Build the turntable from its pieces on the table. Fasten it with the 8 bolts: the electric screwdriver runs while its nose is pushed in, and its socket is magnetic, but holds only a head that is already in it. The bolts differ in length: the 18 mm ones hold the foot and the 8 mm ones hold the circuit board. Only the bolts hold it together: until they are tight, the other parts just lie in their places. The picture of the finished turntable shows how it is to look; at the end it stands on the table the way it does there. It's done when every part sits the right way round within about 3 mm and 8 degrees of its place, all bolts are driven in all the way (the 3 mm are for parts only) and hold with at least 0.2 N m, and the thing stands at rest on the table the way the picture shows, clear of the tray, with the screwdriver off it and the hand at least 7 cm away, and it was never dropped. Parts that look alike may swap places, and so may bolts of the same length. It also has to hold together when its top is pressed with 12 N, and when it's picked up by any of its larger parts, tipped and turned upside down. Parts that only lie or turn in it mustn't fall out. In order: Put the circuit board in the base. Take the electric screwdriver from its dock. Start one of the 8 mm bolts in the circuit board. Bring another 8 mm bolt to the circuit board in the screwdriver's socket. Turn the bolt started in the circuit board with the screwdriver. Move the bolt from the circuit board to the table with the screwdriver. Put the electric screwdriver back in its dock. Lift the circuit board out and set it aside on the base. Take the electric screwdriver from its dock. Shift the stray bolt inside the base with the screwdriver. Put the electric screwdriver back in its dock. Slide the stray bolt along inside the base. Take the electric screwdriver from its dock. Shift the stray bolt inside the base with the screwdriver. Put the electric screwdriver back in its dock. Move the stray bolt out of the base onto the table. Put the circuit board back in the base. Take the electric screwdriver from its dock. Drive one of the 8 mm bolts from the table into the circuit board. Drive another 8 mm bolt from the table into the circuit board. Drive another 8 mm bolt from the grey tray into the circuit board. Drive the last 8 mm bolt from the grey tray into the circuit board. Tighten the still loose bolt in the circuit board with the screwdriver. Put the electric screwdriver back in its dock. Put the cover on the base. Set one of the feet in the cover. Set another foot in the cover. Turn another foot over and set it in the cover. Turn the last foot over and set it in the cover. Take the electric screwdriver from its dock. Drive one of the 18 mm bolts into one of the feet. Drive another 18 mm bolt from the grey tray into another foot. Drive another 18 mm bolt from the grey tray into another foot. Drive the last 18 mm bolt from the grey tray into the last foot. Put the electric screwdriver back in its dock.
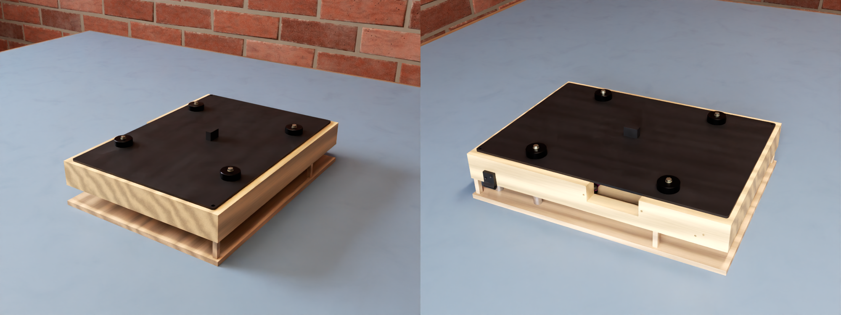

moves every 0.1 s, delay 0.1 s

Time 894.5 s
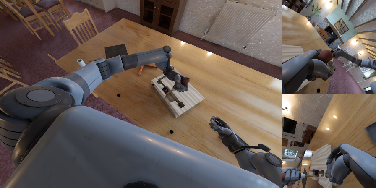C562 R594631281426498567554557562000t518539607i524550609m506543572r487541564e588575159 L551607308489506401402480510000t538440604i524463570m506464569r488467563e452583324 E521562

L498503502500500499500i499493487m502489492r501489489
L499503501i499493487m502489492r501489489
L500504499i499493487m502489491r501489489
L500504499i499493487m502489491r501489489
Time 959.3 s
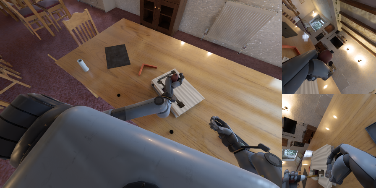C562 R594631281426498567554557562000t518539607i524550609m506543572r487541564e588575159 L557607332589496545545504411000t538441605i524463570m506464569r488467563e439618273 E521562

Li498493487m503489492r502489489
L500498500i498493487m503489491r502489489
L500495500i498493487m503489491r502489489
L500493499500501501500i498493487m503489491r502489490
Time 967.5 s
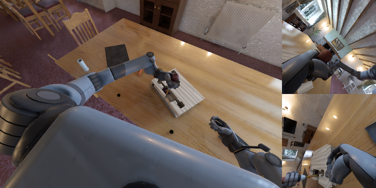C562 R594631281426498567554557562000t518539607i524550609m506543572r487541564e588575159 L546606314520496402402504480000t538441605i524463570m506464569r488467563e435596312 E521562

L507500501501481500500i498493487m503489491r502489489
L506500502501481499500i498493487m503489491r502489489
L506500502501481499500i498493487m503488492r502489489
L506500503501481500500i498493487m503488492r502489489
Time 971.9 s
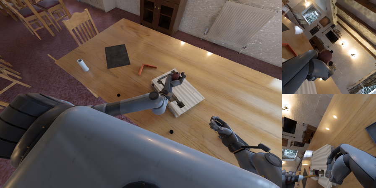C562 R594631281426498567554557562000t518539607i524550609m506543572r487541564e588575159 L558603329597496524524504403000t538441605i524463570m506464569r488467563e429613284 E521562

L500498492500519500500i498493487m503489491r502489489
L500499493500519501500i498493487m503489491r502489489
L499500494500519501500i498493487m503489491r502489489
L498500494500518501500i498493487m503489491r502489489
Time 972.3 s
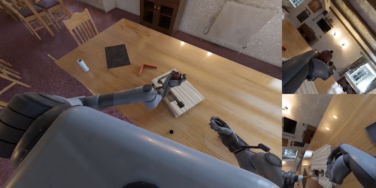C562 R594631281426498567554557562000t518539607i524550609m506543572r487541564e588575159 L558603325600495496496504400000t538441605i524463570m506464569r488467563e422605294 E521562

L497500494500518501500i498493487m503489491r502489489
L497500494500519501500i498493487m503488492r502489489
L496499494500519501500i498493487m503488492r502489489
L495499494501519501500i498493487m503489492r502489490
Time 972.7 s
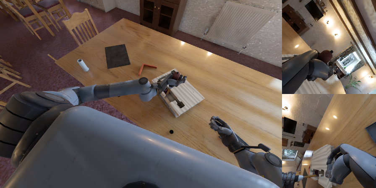C562 R594631281426498567554557562000t518539607i524550609m506543572r487541564e588575159 L557603322595495468468503405000t538441605i524463570m506464569r488467563e418597301 E521562

L495500494501518501500i498493487m503489491r502489489
L495500494501518501500i498493487m503489491r502489489
L495500496501518500500i498493487m503489491r502489489
L495499497500519500500i498493487m503489491r502489489e506502502
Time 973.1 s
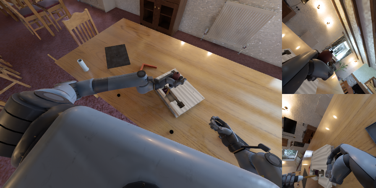C562 R594631281426498567554557562000t518539607i524550609m506543572r487541564e588575159 L555603318582496443443504418000t538441605i524463570m506464569r488467563e418595303 E521562

L495500496500519501500i498493487m503489491r502489489
L494500496501518501500i498493487m503488492r502489489
L493499497501518501500i498493487m503488492r502489490
L493498498501519500500i498493487m503489492r502489489
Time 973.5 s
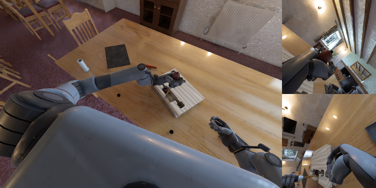C562 R594631281426498567554557562000t518539607i524550609m506543572r487541564e588575159 L552603316563496423423504437000t538441605i524463570m506464569r488467563e422596306 E521562

L494499498500519500500i498493487m503489491r502489489
L494500498500518500500i498493487m503489491r502489489
L494500498501518501500i498493487m503489491r502489489
L496500498501518502500i498493487m503489491r502489489
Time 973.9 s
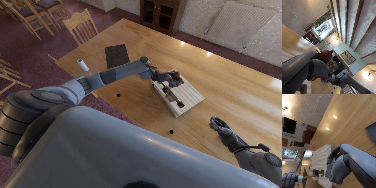C562 R594631281426498567554557562000t518539607i524550609m506543572r487541564e588575159 L548603314539495408408503460000t538441605i524463570m506464569r488467563e430595310 E521562

L499500496502518504500i498493487m503489491r502489489e522489518
L502500494503517506500i498493487m503489492r502489489
L506501494503516508500i498493487m503488492r502489489
L508501493504515510500i498493487m503488492r502489489
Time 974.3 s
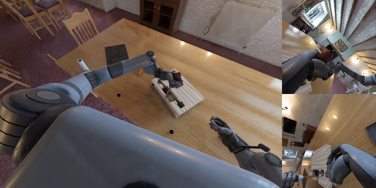C562 R594631281426498567554557562000t518539607i524550609m506543572r487541564e588575159 L548603312514498401401497486000t538441605i524463570m506464569r488467563e440590318 E521562

L508501493505514509500i498493487m503489491r502489489
L507501493505514508500i498493487m503489491r502489489
L505500494504511506500i498493487m503489491r502489489
L504499496503506504500i498493487m503489491r502489489
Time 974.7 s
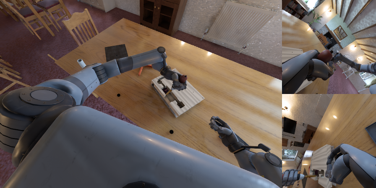C562 R594631281426498567554557562000t518539607i524550609m506543572r487541564e588575159 L550604309494503400401485505000t538441605i524463570m506464569r488467563e449586321 E521562

L502499499502502502500i498493487m503489491r502489489
L500499500502501500500i498493487m503489491r502489489
Li498493487m503488492r502489489
Li498493487m503488492r502489489
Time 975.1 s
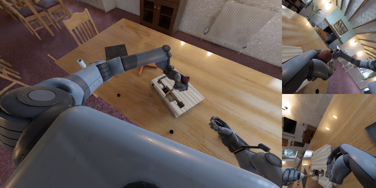C562 R594631281426498567554557562000t518539607i524550609m506543572r487541564e588575159 L551604309488505401402481510000t538441605i524463570m506464569r488467563e452585323 E521562

Li498493487m503489492r502489489
Li498493487m503489491r502489489
L500501500i498493487m503489491r502489489
L500503500i498493487m503489491r502489489
L500504499i498493487m503489491r502489489
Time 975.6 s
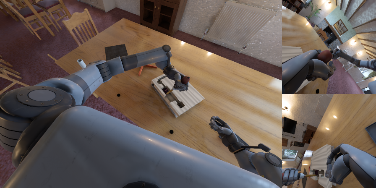C562 R594631281426498567554557562000t518539607i524550609m506543572r487541564e588575159 L551605309488506401402481510000t538441605i524463570m506464569r488467563e453585323 E521562

L499504499i498493487m503489491r502489489
L498504500i498493487m503489492r502489489
L498504500i498493487m503488492r502489489e500498501
L499503500i498493487m503488492r502489489
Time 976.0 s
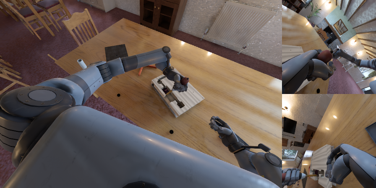C562 R594631281426498567554557562000t518539607i524550609m506543572r487541564e588575159 L551607308488506401402481510000t538441605i524463570m506464569r488467563e453585322 E521562

L500503500i498493487m503489491r502489489
L499502499i498493487m503489491r502489489
L498501500i498493487m503489491r502489489
Li498493487m503489491r502489489
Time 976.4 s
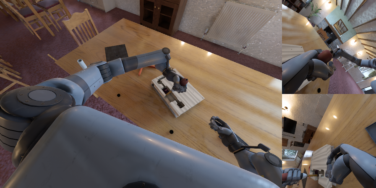C562 R594631281426498567554557562000t518539607i524550609m506543572r487541564e588575159 L551608308488506401402481510000t538441605i524463570m506464569r488467563e453585322 E521562

L497500501i498493487m503489491r502489489
L497500501i498493487m503489491r502489489
L498500502i498493487m503488492r502489489
L494499504498499497500i498493487m503488492r502489489
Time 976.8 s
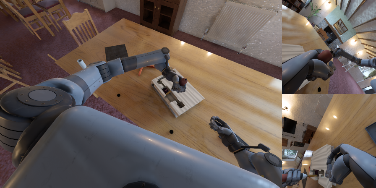C562 R594631281426498567554557562000t518539607i524550609m506543572r487541564e588575159 L550608309488506401402482511000t538441605i524463570m506464569r488467563e452585322 E521562

L489497508495499493500i498493487m503489491r502489489
L486497509494500491500i498493487m503489491r502489489
L486498509494500490500i498493487m503489491r502489489
L488500508495500491500i498493487m503489491r502489489
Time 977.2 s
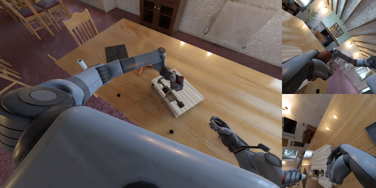C562 R594631281426498567554557562000t518539607i524550609m506543572r487541564e588575159 L545607312489501401401494511000t538441605i524463570m506464569r488467563e450589320 E521562

L490501507495500493500i498493487m503489491r502489489
L494501504497500495500i498493487m503489491r502489489
Li498493487m503488492r502489489
Li498493487m503488492r502489489
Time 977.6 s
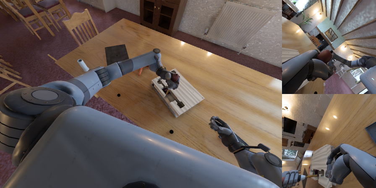C562 R594631281426498567554557562000t518539607i524550609m506543572r487541564e588575159 L542607314489497401401504511000t538441605i524463570m506464569r488467563e450591319 E521562

Li498493487m503489491r502489489
Li498493487m503489491r502489489
Li498493487m503489491r502489489
Li498493487m503489491r502489489
Li498493487m503489491r502489489
Li498493487m503488491r502489489
Li498493487m503488492r502489489
L502500500500498500500i498493487m503488492r502489489
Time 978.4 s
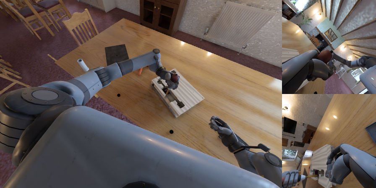C562 R594631281426498567554557562000t518539607i524550609m506543572r487541564e588575159 L542607314489497401401504511000t538441605i524463570m506464569r488467563e450591319 E521562

L504500500500490500500i498493487m503489491r502489489
L506500500500484499500i498493487m503489491r502489489e476515486
L507500499500481499500i498493487m503489491r502489489
L507499500500481499500i498493487m503489491r502489489
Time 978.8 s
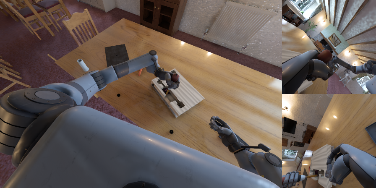C562 R594631281426498567554557562000t518539607i524550609m506543572r487541564e589575159 L545606314510497401401503490000t538441605i524463570m506464569r488467563e441595314 E521562

L507499501500481499500i498493487m503489491r502489489
L508499501500481499500i498493487m503488492r502489489
L507499501500481499500i498493487m503488492r502489489
L507499501500481499500i498493487m503488492r502489489
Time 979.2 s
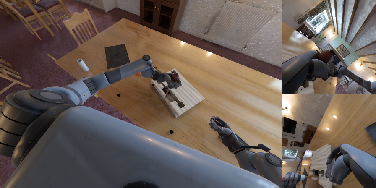C562 R594631281425498567554557562000t518539607i524550609m506543572r487541564e588575159 L548606314534496406406504466000t538441605i524463570m506464569r488468563e433598309 E521562

L506500501500482500500i498493487m503489491r502489489e481503487
L506500502501482500500i498493486m503489491r502489489
L506500503501481499500i498493487m503489491r502489489
L506500504500481499500i498493487m503489491r502489490
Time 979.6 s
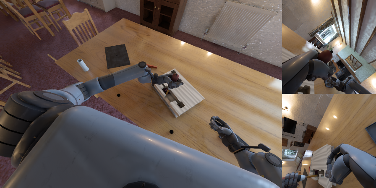C562 R594631281425498567554557562000t518539607i524550609m506543572r487541564e588575159 L552606316562496422422504438000t538441605i524463570m506464569r488468563e423600301 E521562

L506500504500482500500i498493487m503488491r502489490
L506500505500481500500i498493487m503488492r502489490
L507500505501481499500i498493487m503488492r502489490
L506500505501481500500i498493486m503489491r502489490
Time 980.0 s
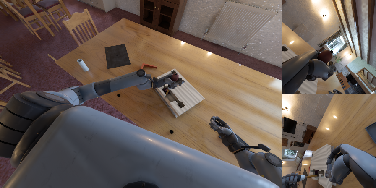C562 R594631281426498567554557562000t518539607i524550609m506543572r487541564e588575159 L555606319582496443443504418000t538441605i524463570m506464569r488468563e419600298 E521562

L505500506500481500500i498493486m503489491r502489490
L505501506500482499500i498493486m503489491r502489489e501500501
L504501505501482499500i498493486m503489491r502489489
L504501505501482499500i498493486m503489491r502489490
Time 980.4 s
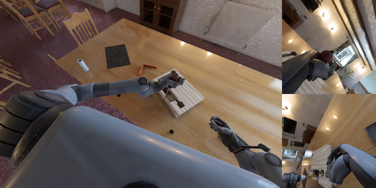C562 R594631281426498567554557562000t518539607i524550609m506543572r487541564e588575159 L557606322593496465465504406000t538441605i524463570m506464569r488468563e418598301 E521562

L503500506500482499500i498493486m503489491r502489490
L503500507500481499500i498493486m503488492r502489490
L502500507500481499500i498493486m503488492r502489490
L501500507500481499500i498493486m503488491r502489490e515523473
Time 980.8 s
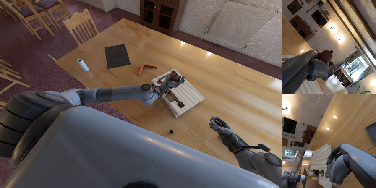C562 R594631281426498567554557562000t518539607i524550609m506543572r487541564e588575159 L558606325600496496496504400000t538441605i524463570m506464569r488467563e422604296 E521562

L501500507500482499500i498493486m503489491r502489489
L501500508500481500500i498493486m503489491r502489489
L501500508500481499500i498493486m503489491r502489490
L500500507500481499500i498493486m503489491r502489490
